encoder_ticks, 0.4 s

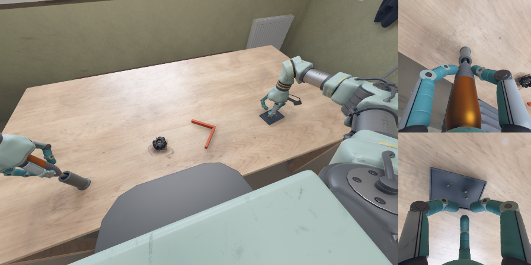R joints 68 67 -79 71 -124 97 70, 467 -553 798, -4 1 -100, 10 100 0, 23, tips 0 -20 132, 17 10 132, -17 10 132. L joints 120 69 -124 121 -114 97 -2, 395 366 935, 1 2 -100, 93 -36 0, 29, tips 0 23 146, 20 -11 145, -20 -11 146. Torso joints 327. Base. Camera 94 -24 1351, 54 -19 -82, -33 -94 0
2821,2813,1152,2857,640,3146,2842,23,0,-20,132,17,10,132,-17,10,132,3417,2827,643,3420,753,3148,2024,29,0,23,146,20,-11,145,-20,-11,146,327,0,0,2048

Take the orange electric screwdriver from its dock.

2850,2791,1114,2835,629,3178,2665,23,0,-20,132,17,10,132,-17,10,132,3526,2810,674,3392,796,3284,1943,14,0,-3,132,-7,8,126,7,9,126,327,0,0,2048
